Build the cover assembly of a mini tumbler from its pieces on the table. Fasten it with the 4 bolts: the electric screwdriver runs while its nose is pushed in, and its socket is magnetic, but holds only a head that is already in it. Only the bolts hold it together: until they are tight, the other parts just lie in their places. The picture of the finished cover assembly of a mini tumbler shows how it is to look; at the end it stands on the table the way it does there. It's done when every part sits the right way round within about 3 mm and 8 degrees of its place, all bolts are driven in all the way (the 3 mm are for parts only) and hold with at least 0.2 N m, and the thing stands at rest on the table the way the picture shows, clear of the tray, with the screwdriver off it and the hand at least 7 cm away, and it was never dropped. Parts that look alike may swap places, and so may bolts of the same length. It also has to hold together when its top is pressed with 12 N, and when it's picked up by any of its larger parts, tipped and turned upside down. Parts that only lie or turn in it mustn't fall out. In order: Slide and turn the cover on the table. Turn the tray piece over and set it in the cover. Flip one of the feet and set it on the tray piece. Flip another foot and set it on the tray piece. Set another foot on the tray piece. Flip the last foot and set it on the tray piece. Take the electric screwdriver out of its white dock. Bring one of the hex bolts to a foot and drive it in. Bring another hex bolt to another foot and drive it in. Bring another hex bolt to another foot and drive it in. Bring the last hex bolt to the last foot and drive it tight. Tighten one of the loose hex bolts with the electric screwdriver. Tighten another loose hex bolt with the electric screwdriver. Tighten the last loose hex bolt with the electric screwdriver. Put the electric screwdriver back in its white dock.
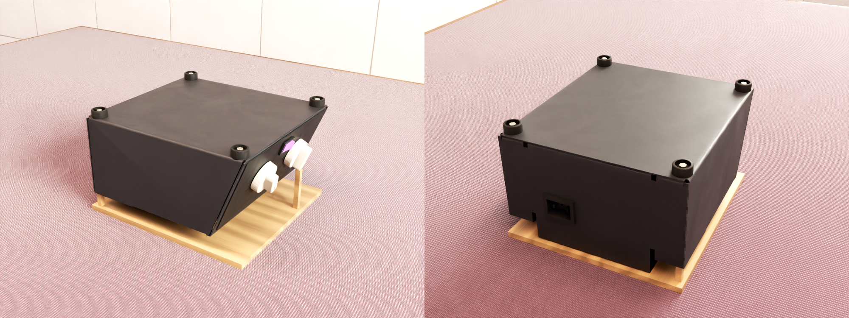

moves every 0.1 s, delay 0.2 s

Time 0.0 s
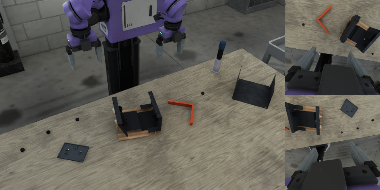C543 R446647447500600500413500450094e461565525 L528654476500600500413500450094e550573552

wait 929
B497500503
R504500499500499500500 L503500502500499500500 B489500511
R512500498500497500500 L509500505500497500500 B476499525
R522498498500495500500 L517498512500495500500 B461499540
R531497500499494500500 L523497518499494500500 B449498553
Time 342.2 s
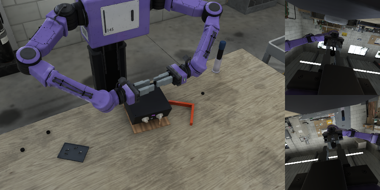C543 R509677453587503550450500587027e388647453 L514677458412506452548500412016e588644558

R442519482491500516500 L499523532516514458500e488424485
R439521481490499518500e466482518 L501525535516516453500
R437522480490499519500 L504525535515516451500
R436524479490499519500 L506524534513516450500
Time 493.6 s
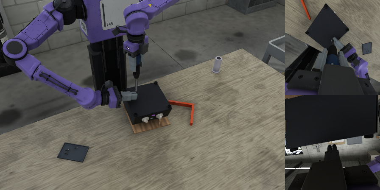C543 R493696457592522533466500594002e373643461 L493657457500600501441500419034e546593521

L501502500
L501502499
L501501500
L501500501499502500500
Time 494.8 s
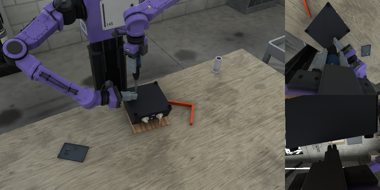C543 R493696457592522533466500594002e373643461 L493659457500600500443500418034e546593521

L502499500
L502499501500503500500
L501499502500508500500
L500499502500513500500e505507499
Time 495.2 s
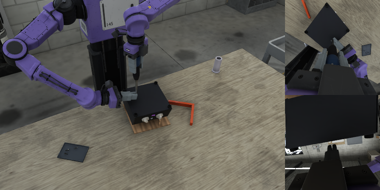C543 R493696457592522533466500594002e373643461 L493659456500600500441500419034e546594521

L499500502500517500500
L498500501500518500500
L499500499500519500500
L499499499500519500500
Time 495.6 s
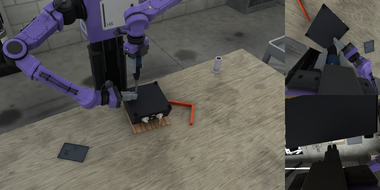C543 R493696457592522533466500594002e373644461 L493659457500600500431500427034e548596521

L500499499500519500500
L501499500500518500500e505509498
L502499500500518501500
L502499501500518501500
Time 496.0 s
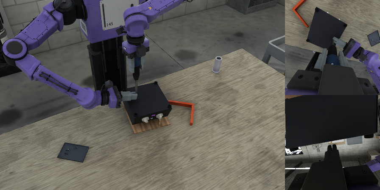C543 R493696457592522533466500594002e373643461 L493659457500600501417500445034e548597520

L501499501500519500500
L499500502500519499500
L498499501500519499500
L498499501500518500500e502509498
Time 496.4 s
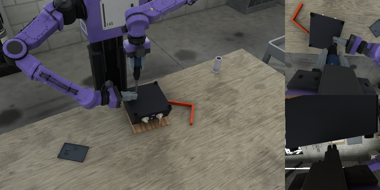C543 R493696457592522533466500594002e373643461 L493659457499600501406499465034e550600519

L499499500500518500500
L500500500500518500500
L501500500500519500500
L501500500500519500500
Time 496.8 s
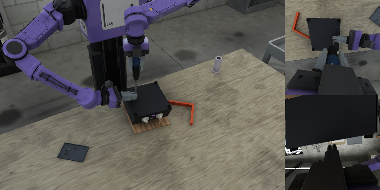C543 R493696457592522533466500594002e373643461 L493659457500600501401500487034e550603519

L501499501500519500500e503510498
L501499501500518500500
L500499501500518500500
L500500501500516500500
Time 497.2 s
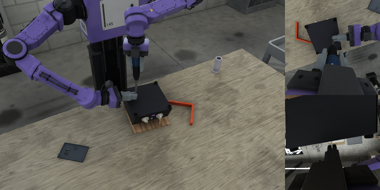C543 R493696457592522533466500594002e373643461 L493659457500600500400500509034e551605518

L499500500500507500500
L499500500500498500500
L500499500501493500500
hold
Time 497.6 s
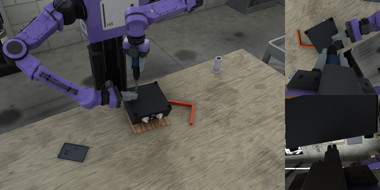C543 R493696457592522533466500594002e373643461 L493659457500600500404500528034e551608518

hold
hold
hold
hold
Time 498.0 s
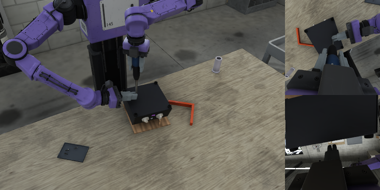C543 R493696457592522533466500594002e373643461 L493659457500600501402500522034e551607518

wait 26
L500498501
L500497501
L499498500
L499500499
hold
L501500500500499500500
L502499502499498500500
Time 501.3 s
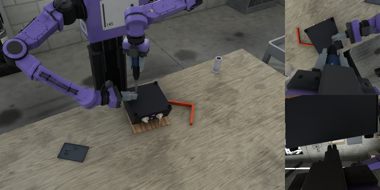C543 R493696457592522533466500594002e373643461 L493659457500600501402500522034e550606518

hold
L500499503500498500500
L498499502500498500500
L497499501501497500500
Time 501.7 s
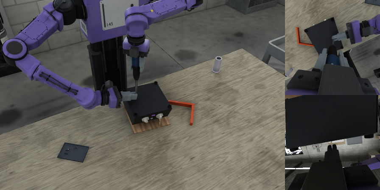C543 R493696457592522533466500594002e373643461 L493659457500600500402500520034e551606518

L498499500500497500500
L500499499
L501500499500498500500
L502500499500498500500e500503499
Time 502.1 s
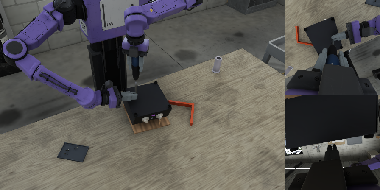C543 R493696457592522533466500594002e373644461 L493659457500600501402500518034e551606518

L502500500500497500500
L501500501500493500500
L501500502500488500500
L499499502500484500500
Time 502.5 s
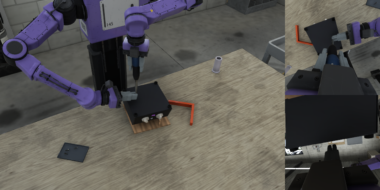C543 R493696457592522533466500594002e373644461 L493659457500600501401500515034e551606518

L499499502500483500500
L498499501500482500500e497494500
L499499500500482500500
L499499499501482500500
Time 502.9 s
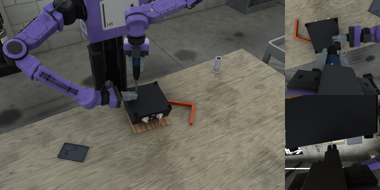C543 R493696457592522533466500594002e373644461 L493659457500600500400500499034e551604519

L500499499501482500500
L501500500500482500500
L501500501500482500500e500496502
L501500501500482501500
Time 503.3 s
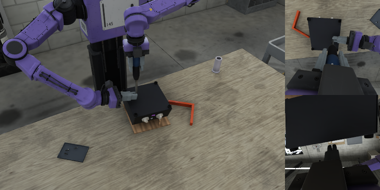C543 R493696457592522533466500594002e373643461 L493659457500600501403500477034e549602519

L501500501500482500500
L500499501500482500500
L499498501500482500500
L499498501500482500500
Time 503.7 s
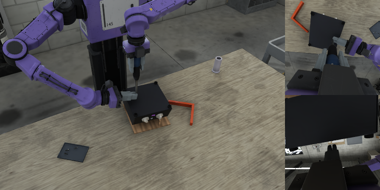C543 R493696457592522533466500594002e373643461 L493660457499600501410500456034e549600519

L499498500500482500500e497495501
L500498500500482500500
L500498499500482500500
R500500500 L500499499500482500500
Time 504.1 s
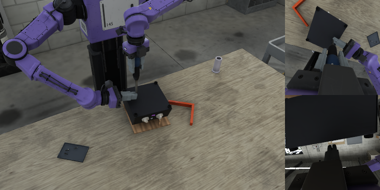C543 R493696457592521533466500594001e373644461 L493660457500600500422500438034e548597520

L500499500500482500500
L501499501500482500500
L501498502500483500500e500494503
L501499502500490500500
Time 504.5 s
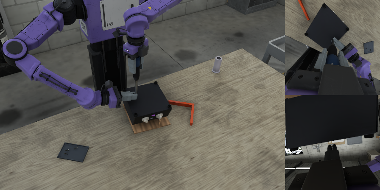C543 R493696457592522533466500594002e373644461 L493660456500600501437500422034e546595521

L500499501500501500500
L500500501500506499500
L500498500
hold
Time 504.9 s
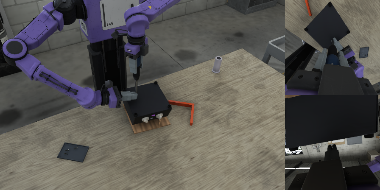C543 R493696457592522533466500594001e373643461 L493660457499600500448500414034e547594521

L500498501
hold
hold
hold
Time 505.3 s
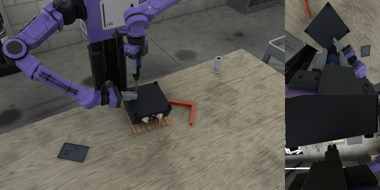C543 R493696457592522533466500594001e373643461 L493659457500600500445500417034e546594521

hold
hold
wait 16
R500500500500500500519
hold
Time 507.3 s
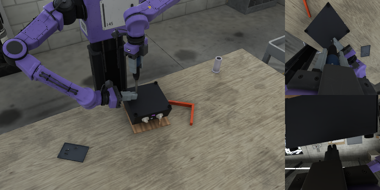C543 R493696457592522533466500594001e373643461 L493659457500600500445500417034e546594521

hold
hold
hold
hold
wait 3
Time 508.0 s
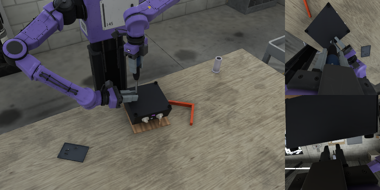C543 R493696457592522533466500594020e373643461 L493659457500600500445500417034e546594521

hold
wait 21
R498500500
R493500499 L501498500
R485500496 L501497500
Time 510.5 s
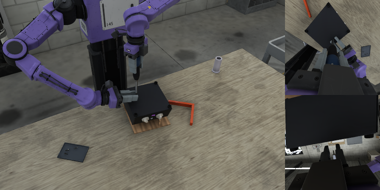C543 R493696457592522533466500594020e373643461 L493659457500600500445500417034e546594521

R475499492 L501495501500501501500
R466497488 L503495505500503501500
R459497485 L508496512500507500500
R460497486 L516499522500513500500e525500513
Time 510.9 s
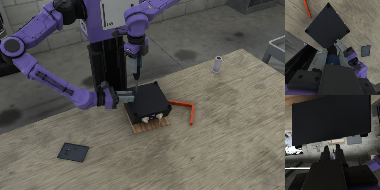C543 R487696455592522533466500594020e370642463 L493659457499600501444500417034e546593521

R467497489 L525502534500519500500
R479498493 L533506543500525500500e547507528
L539508550500529500500
L539509550501530500500e549514537
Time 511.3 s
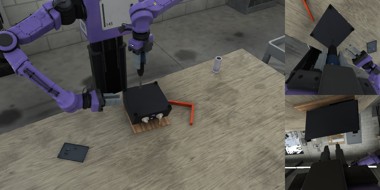C543 R474695450592522533466500594020e363638467 L499659465499600500431500427034e554593525

L536509547501527500500
L529507538501522499500
L521505528501516499500e524511524
L513503517501511499500
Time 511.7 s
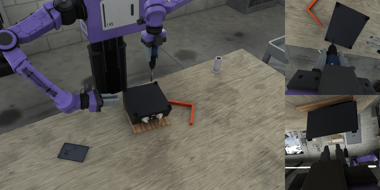C543 R473694449592522533466500594020e362638468 L512662482499600500411499454034e571597538

hold
hold
L501499500
hold
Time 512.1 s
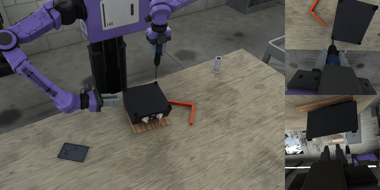C543 R473694449592522533466500594020e362638468 L516663488500600500406500466034e577600545

hold
hold
hold
hold
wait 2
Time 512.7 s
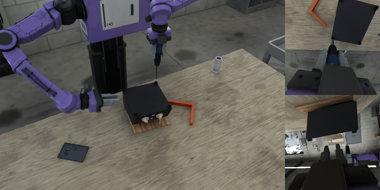C543 R473695449592522533466500594020e362638468 L516663488500600501406500466034e577600545

hold
hold
hold
hold
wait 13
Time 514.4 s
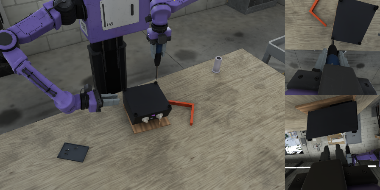C543 R473695449592522533466500594020e362638468 L516663487500600501406500466034e577600545

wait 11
L499500500
L499502500
L499505500
L500507500
L500508500
L500507500
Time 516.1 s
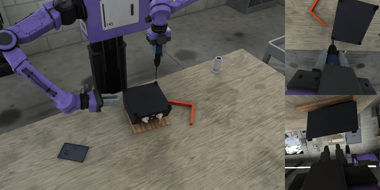C543 R473695449592522533466500594020e362638468 L516664487500600501406500466034e577600545

L500506501
L500505501
L500504501
L500503500
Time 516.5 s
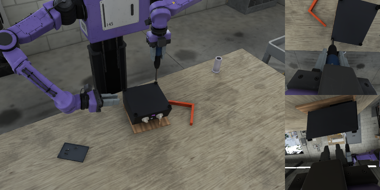C543 R473695449592522533466500594020e362638468 L516667487500600501406500466034e577602544

L500502500
hold
hold
R500500500
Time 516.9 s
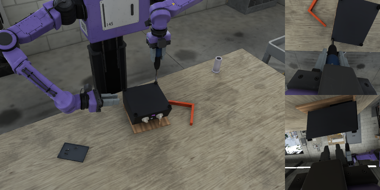C543 R473694449592522533466500594020e362638468 L516668487500600501406500466034e577602544

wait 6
L500500500
L500497500
hold
hold
hold
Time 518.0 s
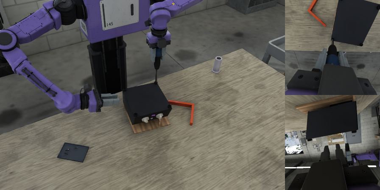C543 R473695449592522533466500594020e362638468 L516668487500600501406500466034e577602544

L499500501
L499502501
L500503501
hold
hold
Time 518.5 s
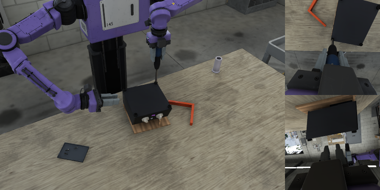C543 R473694449592522533466500594020e362638468 L516668487500600501406500466034e577602544

hold
hold
hold
hold
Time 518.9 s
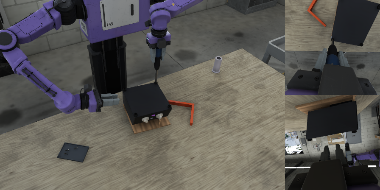C543 R473694449592522533466500594020e362638468 L516669488500600501406500466034e577602544

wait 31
R500500500500500500503
R498501499499497502500 L499499500
R495503497498493504495
R489506494496485508500 L499499499
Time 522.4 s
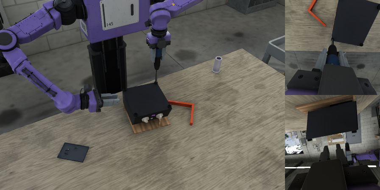C543 R473695449592522533466500594023e362638468 L516669488500600501406500466034e577602544

R483509491494477511500 L500500499
R476512486490468514500
R471515482486461517497 L501500500
R466517479483457517507e544498472
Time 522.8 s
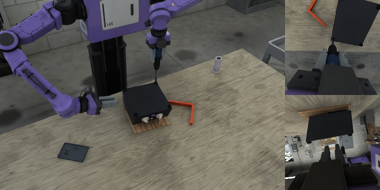C543 R469697447582532548449501586018e365637465 L516669487500600501406500466034e577602544

R464517477480456517500 L500499501e502503500
R463517475478456514500 L499500501
R463517473477456511497
R463516471476455508500 L499499499
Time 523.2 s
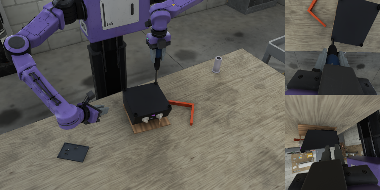C543 R458702440543556571414502551015e379636456 L516669487500600501406500466034e577602544

R464516469475455505500
R465515468475455501500e508497497 L500500500
R466515467475455498500 L499502501
R468515466476455494500 L499504502
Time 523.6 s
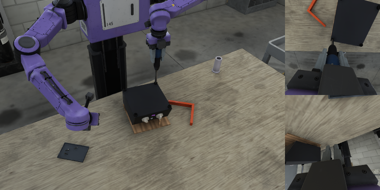C543 R445708429502578563400502501012e390634452 L516669487500600501406500466034e577603543

R470514465476455491500 L500505501
R472514464478455488500e471505512 L500505501
R474513465479456485500 L501505501
R476513466482456483500 L500504501
